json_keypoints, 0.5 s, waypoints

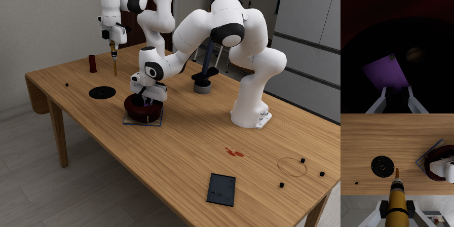R 430 -241 300, 0 0 -100, 0 100 0, 30. L 397 2 67, 0 0 -100, 31 -95 0, 14. Camera 1236 1090 859, -57 -63 -53, -75 66 3
{"right": {"points": [429.1, -241.7, 419.5, 429.8, -266.2, 299.5, 429.6, -216.7, 299.6]}, "left": {"points": [397.5, 2.1, 187.5, 402.2, -14.2, 67.4, 391.7, 18.4, 67.5]}}

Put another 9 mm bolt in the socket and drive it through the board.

{"right": {"points": [429.3, -242.1, 420.0, 430.0, -251.4, 299.9, 429.9, -231.4, 300.0]}, "left": {"points": [398.1, -0.9, 187.4, 402.2, -15.0, 67.4, 393.0, 13.3, 67.5]}}
